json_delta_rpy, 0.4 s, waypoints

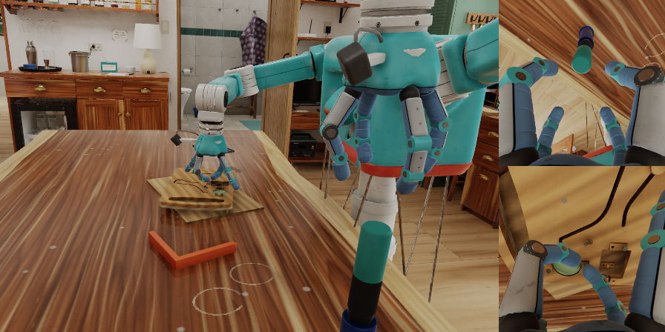R 450 -20 814, 0 0 -100, -75 -66 0, 8, tips 0 -11 111, 92 0 113, 0 11 111, -94 0 111. L 296 598 1055, -9 -3 -100, 100 3 -9, 69, tips 0 42 123, 42 0 123, 0 -41 123, -41 0 123. Base. Camera 477 953 1166, -12 -95 -30, -99 12 5

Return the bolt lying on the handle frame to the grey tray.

{"right": {"position": {"x": 1.4, "y": 0.3, "z": 0.9}, "rotation": {"roll": -0.2, "pitch": -0.4, "yaw": -2.9}, "thumb": {"thumb_x": 0.0, "thumb_y": -0.1, "thumb_z": 0.0}, "index": {"index_x": 3.5, "index_y": 0.0, "index_z": -3.3}, "middle": {"middle_x": 0.0, "middle_y": -0.5, "middle_z": -0.1}, "ring": {"ring_x": -3.3, "ring_y": 0.0, "ring_z": -3.1}}, "left": {"position": {"x": 0.2, "y": -0.3, "z": 1.0}, "rotation": {"roll": -0.1, "pitch": -0.1, "yaw": 0.0}, "thumb": {"thumb_x": 0.0, "thumb_y": 0.1, "thumb_z": 0.0}, "index": {"index_x": 0.1, "index_y": 0.0, "index_z": -0.1}, "middle": {"middle_x": 0.0, "middle_y": -1.0, "middle_z": -0.3}, "ring": {"ring_x": 0.1, "ring_y": 0.0, "ring_z": 0.0}}, "base": {"forward": 0.5, "left": 0.0, "turn_left": 0.0}}
